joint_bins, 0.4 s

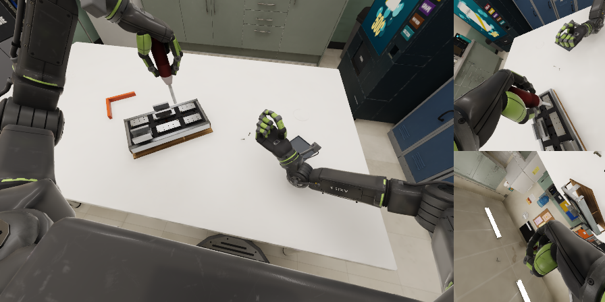R joints 60 36 -104 96 -107 -61 -23, 475 -27 220, 12 34 93, 62 71 -34, 0, tips 18 41 106, 19 52 107, 6 45 63, -10 43 56, -22 42 51. L joints 69 49 -29 100 86 -101 -10, 479 259 304, 1 4 -100, -64 77 3, 26, tips 16 -23 124, 25 -64 126, 6 -65 125, -10 -43 57, -22 -42 51. Torso joints 358. Base. Head 12 56. Camera 93 16 555, 55 12 -83, 21 -98 0

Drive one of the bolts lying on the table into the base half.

92 106 160 156 216 117 98 0 128 121 130 126 135 130 128 127 133 128 126 135 128 127 134 129 128 128 127 128 127 128 32 128 128 128 128 128 128 128 128 128 128 128 128 128 128 128 127 128 128 128 128 128
